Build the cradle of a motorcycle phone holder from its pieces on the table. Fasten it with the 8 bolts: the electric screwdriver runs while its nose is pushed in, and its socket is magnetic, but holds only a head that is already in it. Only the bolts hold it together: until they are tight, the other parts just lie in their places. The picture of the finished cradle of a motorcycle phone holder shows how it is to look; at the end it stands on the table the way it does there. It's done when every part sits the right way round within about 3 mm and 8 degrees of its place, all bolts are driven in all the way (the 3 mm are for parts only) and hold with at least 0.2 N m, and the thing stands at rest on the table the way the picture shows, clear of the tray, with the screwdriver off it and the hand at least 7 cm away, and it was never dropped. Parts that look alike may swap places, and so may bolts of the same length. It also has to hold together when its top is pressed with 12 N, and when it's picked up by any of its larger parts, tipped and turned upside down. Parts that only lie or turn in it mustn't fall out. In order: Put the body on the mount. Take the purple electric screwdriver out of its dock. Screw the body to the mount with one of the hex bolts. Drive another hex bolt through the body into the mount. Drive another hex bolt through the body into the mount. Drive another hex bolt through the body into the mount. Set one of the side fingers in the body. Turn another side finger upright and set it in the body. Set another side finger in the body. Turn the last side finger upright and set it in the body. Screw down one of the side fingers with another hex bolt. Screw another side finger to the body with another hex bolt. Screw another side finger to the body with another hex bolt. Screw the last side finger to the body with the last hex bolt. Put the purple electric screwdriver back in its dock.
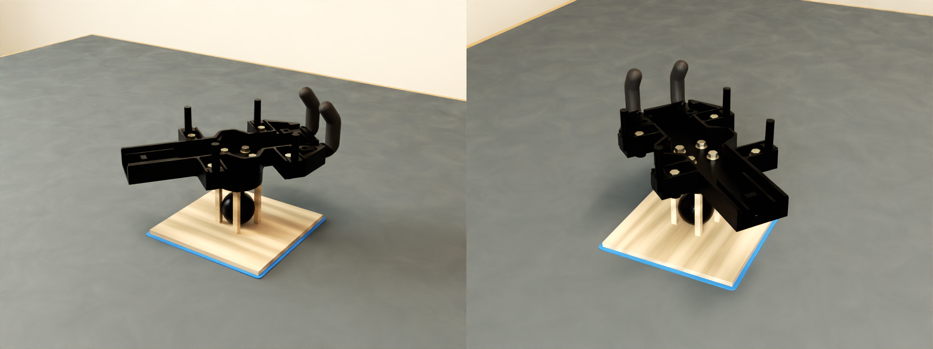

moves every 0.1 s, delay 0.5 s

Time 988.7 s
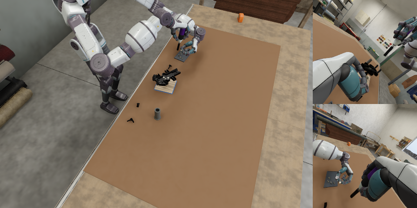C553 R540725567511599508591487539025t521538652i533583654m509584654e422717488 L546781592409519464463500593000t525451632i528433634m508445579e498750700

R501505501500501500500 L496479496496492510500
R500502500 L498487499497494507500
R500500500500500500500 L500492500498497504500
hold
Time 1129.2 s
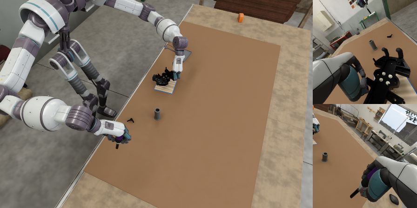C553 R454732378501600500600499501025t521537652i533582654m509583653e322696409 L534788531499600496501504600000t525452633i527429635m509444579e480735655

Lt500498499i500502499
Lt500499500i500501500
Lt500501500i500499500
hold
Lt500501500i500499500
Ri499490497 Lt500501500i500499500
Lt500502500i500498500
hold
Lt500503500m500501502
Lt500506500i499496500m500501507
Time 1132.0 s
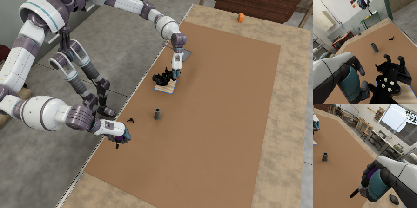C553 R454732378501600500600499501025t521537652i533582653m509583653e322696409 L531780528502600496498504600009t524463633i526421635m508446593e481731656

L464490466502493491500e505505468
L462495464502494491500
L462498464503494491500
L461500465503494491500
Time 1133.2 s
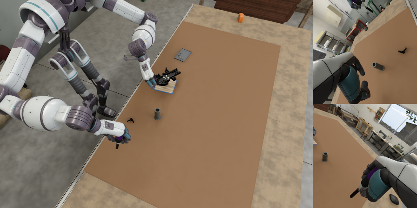C553 R454732378500600500600500501025t521537652i533582654m509583653e322696409 L491761491536593511472500596009t524463633i526421635m508446593e484736621

L472518475501495493500
L477526481501495494500
L481530484501496494500e483509475
L484533485502496494500
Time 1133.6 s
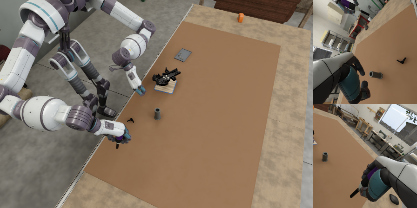C553 R454732378500600500600500501025t522537652i533583654m509583653e322696409 L476762477543589516464501593009t524463633i526421635m508446593e480739599

L484533486502496493500
L484534486501495494500
Rt502522492 L484535486501495494500e478511479
L484535487501496494500
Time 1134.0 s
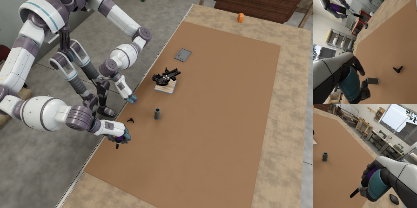C553 R454732378500600500600500501025t522537652i533583654m509583653e322696409 L465769467550584521458502591009t524463633i526421635m508446593e472742583

L486532487501496493500
L487529488501496494500
Rt501522493 L489525490501497495500
L492517493
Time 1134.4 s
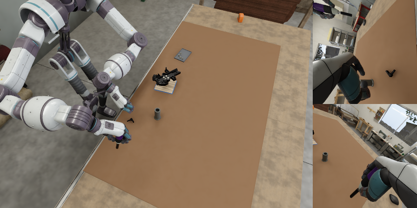C553 R454732378501600500600499501025t522537652i533583654m509583653e322696409 L458782461555579527452503588009t524463633i526421635m508446593e464746573

L494511496500499499500e488508496
hold
hold
hold
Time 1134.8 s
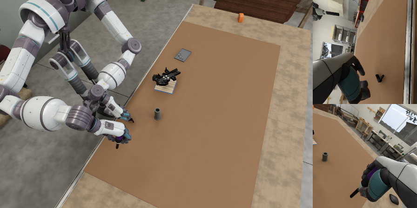C553 R454732378501600500600499501025t522537652i533583654m509583653e322696409 L453796456560573533447506584009t524463633i526421635m508446593e454750565

hold
hold
hold
L500500500
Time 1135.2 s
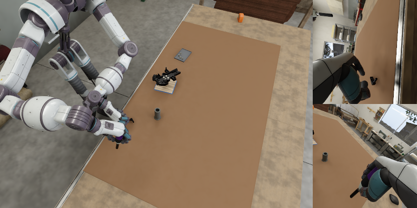C553 R454732378501600500600499501025t522537652i533582654m509583653e322696409 L450801454561571535445507583009t524463633i526421635m508446593e449753562

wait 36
L501501501
L503504502500501499500
L505509503
L508513504
L509517505500501500500
L510520505500502500500
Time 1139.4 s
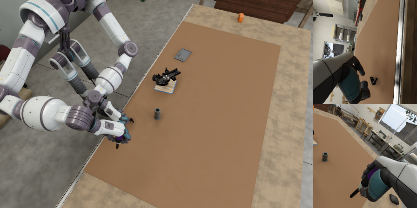C553 R454732378501600500600499501025t522537652i533582654m509583653e322696409 L450801454561571534445507583009t524463633i526421635m508446593e449753562

L509520505e495512512
L508516504e492514512
L505511504
L505507503
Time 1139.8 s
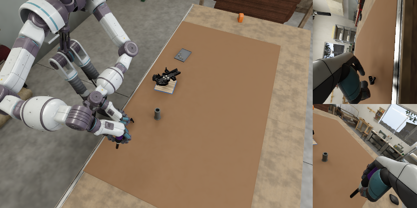C553 R454732378501600500600499501025t522537652i533582654m509583653e322696409 L452804455562571534446507584009t524463633i526421635m508446593e449754563

L504504503
L503503503
L503503502
Lt501501502
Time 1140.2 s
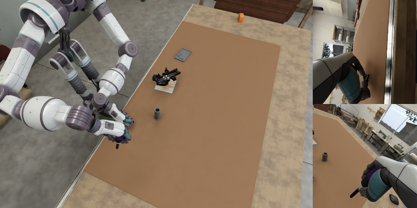C553 R454732378501600500600499501025t522537652i533582654m509583653e322696409 L456811456562571533447507585009t524463633i526421635m508446593e448758568

Lt501500501i500501500
Lt500496501i500504500
Li500505500
hold
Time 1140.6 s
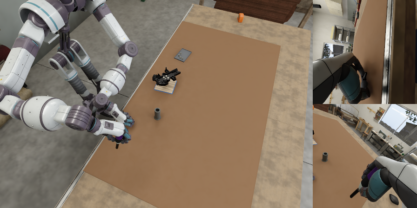C553 R454732378501600500600499501025t522537652i533582654m509583653e322696409 L457814457562571533447507585008t524462632i526421635m508446593e448759569

Lt501497500i501505500
hold
Li501505500
Lt500497500
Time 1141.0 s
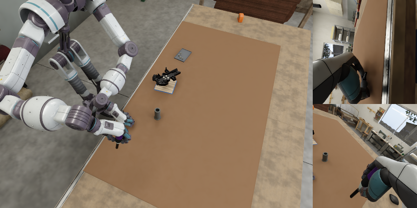C553 R454732378501600500600499501025t522537652i533582654m509583653e322696409 L458814457562571533447507585006t523460632i526422635m508446593e448759569

Li500505500
Lt500497501i500506500
Lt501497501
L501502503t500501500i500502499
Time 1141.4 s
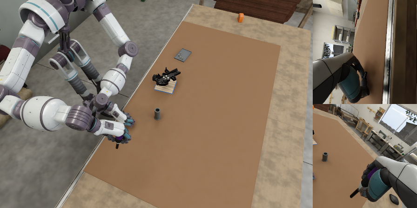C553 R454732378501600500600499501025t522537652i533582654m509583653e322696409 L458813457563571532447508585002t524457633i527425635m508446593e448759569

L501500503t501499498i501504497m500500499
L501496502t501496497i501506496m501501496
L500491501t501494497i501506497
L499490500m500500496
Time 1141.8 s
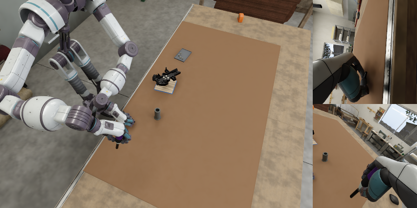C553 R454732378501600500600499501025t522537652i533582654m509583653e322696409 L458813457563571532447508585000t524455634i527426636m508446593e448759569

Lm500500496
Lt501494497i501506498m500500496
Lm500500496
Lt501493497m500500496
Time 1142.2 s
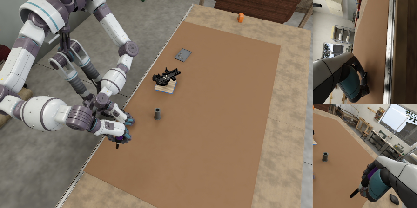C553 R454732378501600500600499501025t522537652i533582654m509583653e322696409 L458812458562571533447507585000t524455633i527428635m509446590e448759570

Lm500500496
Lm500500496
Lt501494497m500499497
L500499500498500503500t501495498
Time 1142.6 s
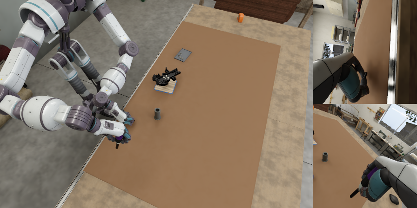C553 R454732378501600500600499501025t522537652i533582654m509583653e322696409 L458811458562571533447507585000t524455633i527428635m509446585e449759570

L501498500496499506500i501505498m500498499
L501497501493498512500t501496498i501504498
L501496501490497517500e512499516
L502495502487495521500e518497520
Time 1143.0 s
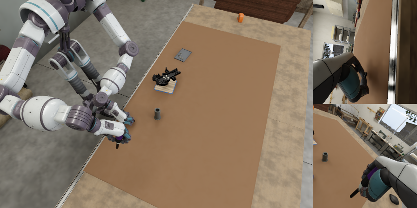C553 R454732378501600500600499501025t522537652i533582654m509583653e322696409 L458811458563571533447507585000t524454633i527428635m509446581e449759570

L503494501485495523500
L502496502484495525500
L503496502484495525500e501513532
L503497502484495525500
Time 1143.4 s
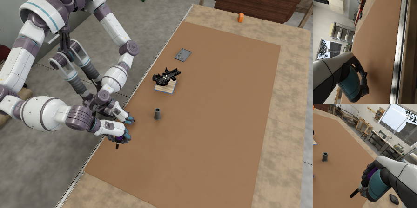C553 R454732378501600500600499501025t522537652i533582654m509583653e322696409 L458810457556578530446507584000t524454633i527428636m509444579e449760572

L502498502483494524500
L502501503482494523500
L502502503481493522500e490518535
L502503503480493522500
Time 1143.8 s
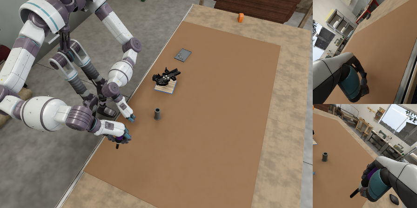C553 R454732378501600500600499501025t522537652i533582654m509583653e322697409 L457809457522597513437504578000t524454633i527429635m509444579e454761582

L501504504480493522500
L500506504481493521500
L501506503482493520500
L501507502485494517500
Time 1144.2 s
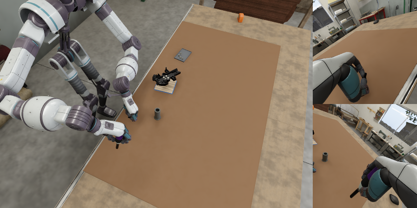C553 R454732378501600500600499501025t522537652i533582654m509583653e322696409 L457808457489599489430500572000t524454632i527429635m509444579e452768595

L501508502488495513500
L500508501492497508500
L500508500495499504500
L500506500
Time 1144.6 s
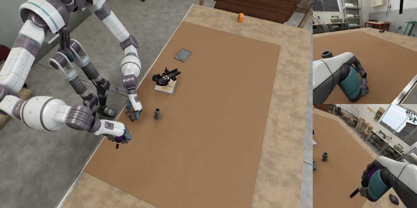C553 R454732378501600500600499501025t522537652i533582654m509583653e322696409 L456809457466587465425497566000t524454632i527429635m509444579e446775608

L499504500e501500502
L499502501500499500500
hold
hold
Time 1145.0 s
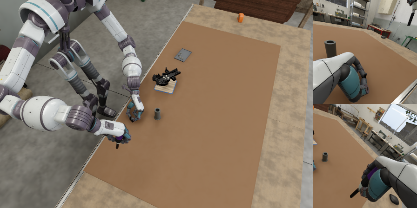C553 R454732378501600500600499501025t522537652i533582654m509583653e322696409 L456811457453572448421493561000t524454632i527429635m509444579e440779614

hold
hold
hold
hold
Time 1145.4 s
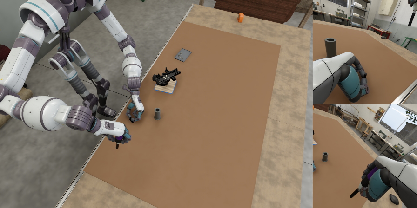C553 R454732378501600500600499501025t522537652i533582654m509583653e322696409 L456813457453571447421493561000t524454632i527429635m509444579e439780615

hold
hold
hold
hold
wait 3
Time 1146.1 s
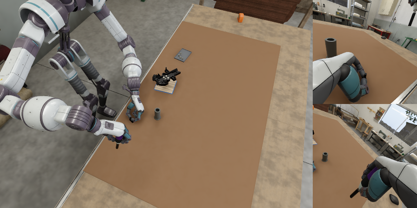C553 R454732378501600500600499501025t522537652i533582654m509583653e322696409 L456813457453571447421493561000t524454632i527429635m509444579e439780615

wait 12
Li500503499
Lt500499499i500501499
Lt500501500i501500500
Li500499500
hold
hold
L501499499t500503500i500497500m500501505
Lt500506501i499495500m500502509
L500499500m500502509
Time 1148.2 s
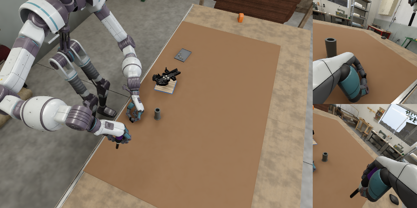C553 R454732378501600500600499501025t522537652i533582654m509583653e322696409 L456813457453571447421493561000t524454632i528428635m509444579e439780615

Lm500500507
Li500499500m500499505
Lt500501500
Lm500500502
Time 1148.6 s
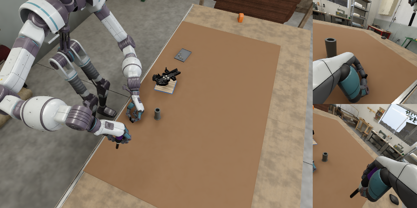C553 R454732378501600500600499501025t522537652i533582654m509583653e322696409 L456813457453571447421493561000t524455632i527427635m509444580e439780615

Lt500502500i500498500
L500499500t500502500m500500501
L500497500
L500494500
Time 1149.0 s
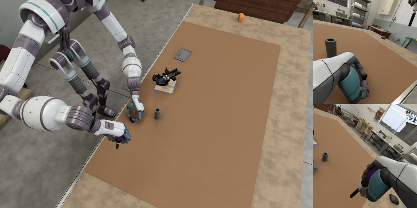C553 R454732378501600500600499501025t522537652i533582654m509583653e322696409 L456812457453571447421493561006t524461633i526423636m509446591e439780615

L500488500501501499500
L501481500502502498500
L502472500504505495500
L502467500506507491500
L503461500508510487500e535475488
L503459501511513484500
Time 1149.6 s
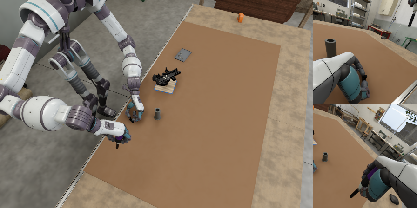C553 R454732378501600500600499501025t522537652i533582654m509583653e322696409 L456811457453571447421493561009t524463633i526421636m509445593e439780615

L505464501513514482500
L504476499514515481500
L503494499513515480500
L504508500513515480500
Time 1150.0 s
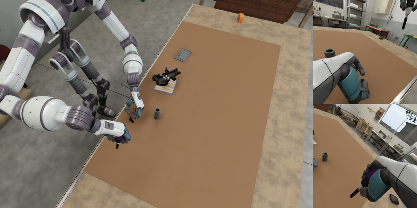C553 R454732378501600500600499501025t522537652i533582654m509583653e322696409 L457801457456577453424496565009t524463633i526421636m509445593e445776613

L503519501512514482500
L503520500510512484500
L502518500508509488500e507489490
L501512500505506492500
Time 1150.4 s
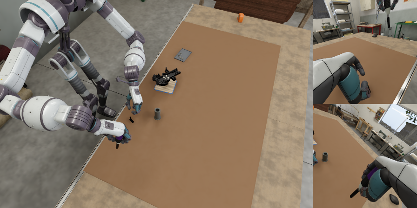C553 R454732378501600500600499501025t522537652i533582654m509583653e322696409 L459789458470592474437501578010t524463633i526421636m509445593e460763606

L500506501503503496500
L500502501501501498500
L500500500
hold
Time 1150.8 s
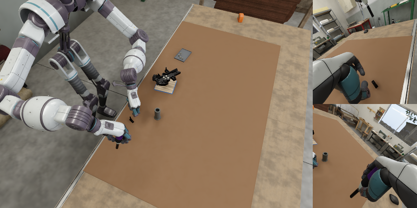C553 R454732378501600500600499501025t522537652i533582654m509583653e322696409 L461795459492600494454502589010t524463633i526421636m509445593e467756599

Ri499491498
hold
hold
hold
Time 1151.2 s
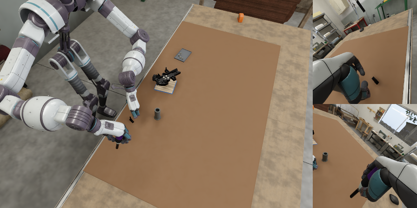C553 R454732378501600500600499501025t522537652i533582654m509583653e322696409 L462798459500600500459500591010t524463633i526421636m509445593e468754597

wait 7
L497503499500501500500
L495507498500502500500
L491512497500503501500
L491516497500504501500t500499500i500501500
L491518497500505500500t500496499i500503499m500500499
L493517497500504500500t500495498i500505498m500501496
L495515498t500500501i499500500m500500499
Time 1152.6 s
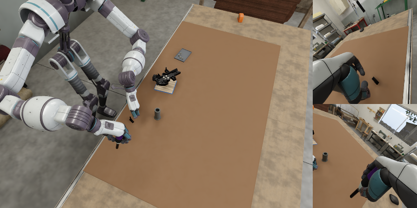C553 R454732378501600500600499501025t522537652i533582654m509583653e322696409 L462799459500600500459501591010t524463633i526421636m509445593e468754597

L498512499t500501501i500499501m500500502e499502500
Ri499490497 L499508500t500502501
L500504500
hold
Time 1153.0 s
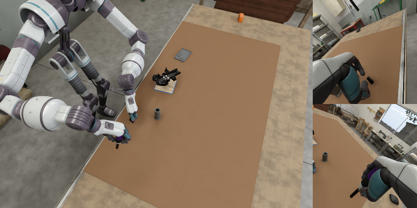C553 R454732378501600500600499501025t522537652i533582654m509583653e322696409 L458805457500600500464500593008t524462633i526422635m509445593e466756596

hold
Lt500499500i500501500
L500500500500501500500t500498500
Lt500496499i500503499m500500498
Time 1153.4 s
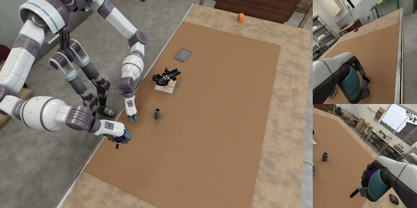C553 R454732378501600500600499501025t522537652i533582654m509583653e322696409 L457810457500600500466500594006t524461633i526422635m509446593e465757596

Lt501494498i501505498m500501496
Lt501494497i501506497
Lt501496498i501504498m500500496
Rt502523493 Lt500496499i500503499m500500496
Lm500500496
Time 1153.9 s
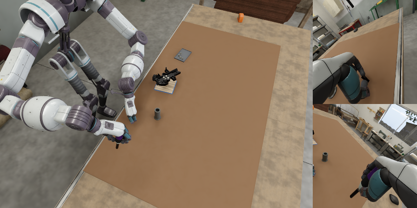C553 R454732378501600500600499501025t522537652i534582654m509583653e322696409 L457810457500600500467500594005t524460633i526423636m509446593e465757596

Lt500497500i500503500m500500496
Lt500496499i500504499m500500496
Li501504499m500500496
Lt501495499i501505499m500500497
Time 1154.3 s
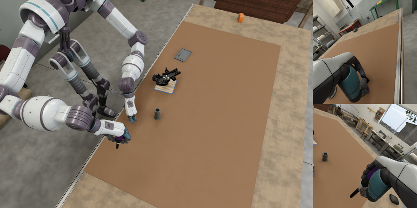C553 R454732378501600500600499501025t522537652i534582654m509583653e322696409 L457810457500600500467500594000t525454631i527429633m509446588e465757596

Lm500499497
hold
Lt501494498i501505498m500498498
L500499501
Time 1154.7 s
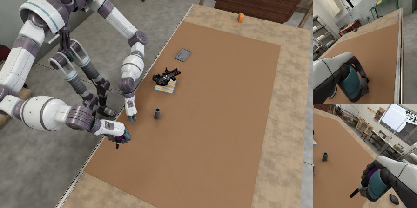C553 R454732378501600500600499501025t522537652i534582654m509583653e322696409 L457810457499600500467500594000t524453631i527430634m509446583e465757596

L500497501
L500492500
L500488500
L499489500
hold
